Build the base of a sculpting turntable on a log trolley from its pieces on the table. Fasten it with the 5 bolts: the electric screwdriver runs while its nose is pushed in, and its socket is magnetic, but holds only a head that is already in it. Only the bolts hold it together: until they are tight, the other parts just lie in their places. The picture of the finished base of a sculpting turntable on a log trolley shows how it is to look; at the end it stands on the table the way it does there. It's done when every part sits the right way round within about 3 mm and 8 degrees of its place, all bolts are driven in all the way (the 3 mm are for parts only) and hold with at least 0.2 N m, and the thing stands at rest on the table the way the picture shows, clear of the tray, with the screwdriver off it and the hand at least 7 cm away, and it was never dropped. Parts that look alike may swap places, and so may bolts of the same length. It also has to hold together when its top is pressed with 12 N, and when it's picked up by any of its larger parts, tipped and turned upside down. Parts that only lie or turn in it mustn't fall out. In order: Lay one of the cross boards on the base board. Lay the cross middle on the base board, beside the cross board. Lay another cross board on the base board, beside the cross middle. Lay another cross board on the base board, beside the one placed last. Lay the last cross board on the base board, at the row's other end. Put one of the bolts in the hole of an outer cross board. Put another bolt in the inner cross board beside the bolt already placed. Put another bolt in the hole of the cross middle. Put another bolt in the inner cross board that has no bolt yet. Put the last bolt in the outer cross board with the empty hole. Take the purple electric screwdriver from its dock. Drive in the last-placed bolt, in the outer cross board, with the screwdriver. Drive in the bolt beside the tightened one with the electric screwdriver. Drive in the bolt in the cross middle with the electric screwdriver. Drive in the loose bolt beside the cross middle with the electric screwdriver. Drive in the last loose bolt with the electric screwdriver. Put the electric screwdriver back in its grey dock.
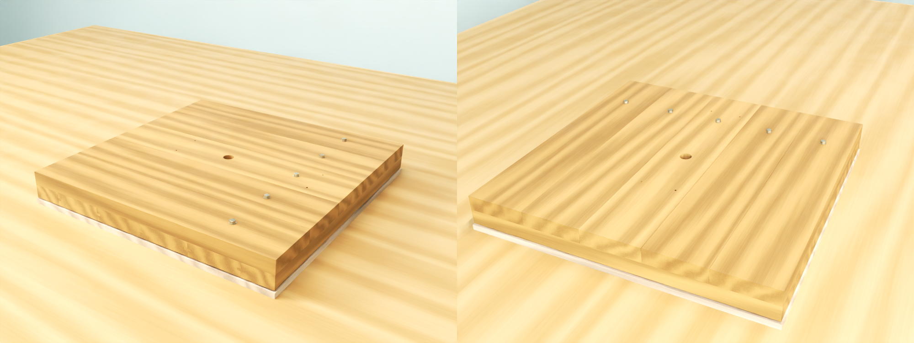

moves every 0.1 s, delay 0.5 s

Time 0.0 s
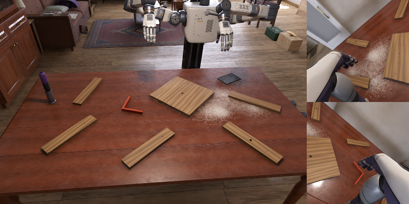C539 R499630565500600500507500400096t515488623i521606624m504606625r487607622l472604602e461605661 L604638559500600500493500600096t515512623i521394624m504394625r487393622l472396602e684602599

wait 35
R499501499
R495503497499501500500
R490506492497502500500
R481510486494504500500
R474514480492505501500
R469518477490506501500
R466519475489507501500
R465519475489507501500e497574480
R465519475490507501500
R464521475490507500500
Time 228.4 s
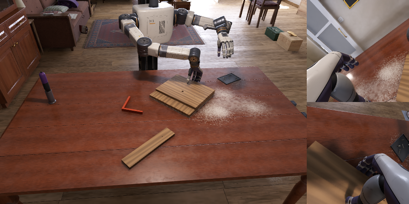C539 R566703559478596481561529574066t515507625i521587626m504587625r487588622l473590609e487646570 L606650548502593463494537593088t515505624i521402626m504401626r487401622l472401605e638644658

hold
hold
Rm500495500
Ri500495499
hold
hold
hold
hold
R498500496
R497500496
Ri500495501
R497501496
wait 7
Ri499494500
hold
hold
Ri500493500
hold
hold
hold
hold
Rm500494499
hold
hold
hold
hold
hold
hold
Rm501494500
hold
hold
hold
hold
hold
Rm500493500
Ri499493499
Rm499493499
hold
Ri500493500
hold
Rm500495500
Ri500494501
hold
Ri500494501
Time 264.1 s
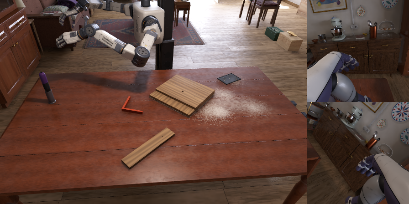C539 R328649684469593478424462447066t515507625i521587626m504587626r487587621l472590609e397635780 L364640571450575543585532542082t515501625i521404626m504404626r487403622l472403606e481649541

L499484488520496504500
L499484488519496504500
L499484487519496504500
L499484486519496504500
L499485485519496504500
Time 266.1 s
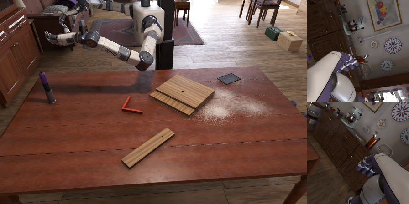C539 R328649684469593478424462447066t515507625i521587626m504587626r487587621l472590609e397635780 L364606541428471563569472567084t515503624i521404625m504404626r487403622l472403606e485656542

L511492471519497507500
L512492471519497507500
L513492470519497507500
L513493470518498508500
L513493469518498508500
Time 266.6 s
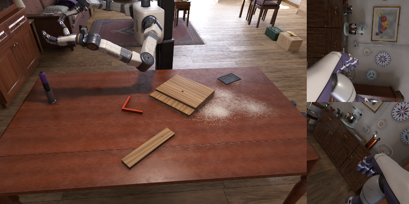C539 R328649684469593478424462447066t515507625i521587626m504587626r487587621l472590609e397635780 L368599527429446545569459560084t515503624i521404625m504404626r487403622l472403606e487657542

L514494469518497508500
L515495468518497508500
L516496469518497509500
L516497470518498509500
L517498469518498509500
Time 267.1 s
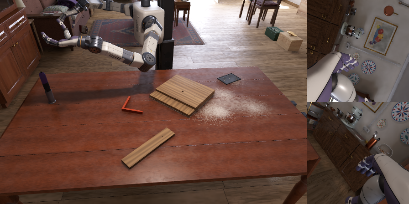C539 R329649684469593478424462447066t515507625i521587626m504587626r487587621l472590609e397635780 L374595512436427522573451548084t515503624i521404625m504404626r487403622l472403606e489658542

L519499469517497510500
L519500470517497510500e519479493
L520501471517497510500
L521503470517497510500e517478495
L521505469516497510500
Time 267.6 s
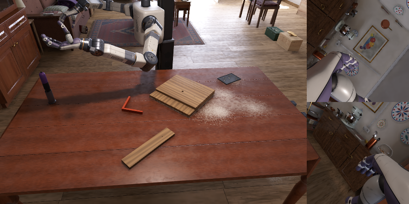C539 R328649684469593478424462447066t515507625i521587626m504587626r487587621l472590609e397635780 L382592496446416495578448535084t515503624i521404625m504404626r487403622l472403606e491657541

L520507468516498511500
L520507469516498511500
L513506479511498507500
L507501491505499503500
hold
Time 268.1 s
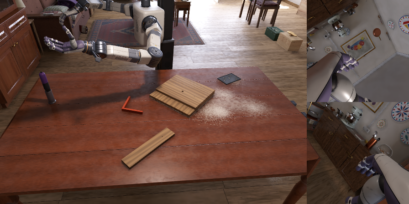C539 R328649684469593478424462447066t515507625i521587626m504587626r487587621l472590609e397635780 L392592480462413468585453525084t515503624i521404625m504404626r487403622l472403606e499648538

hold
hold
hold
hold
hold
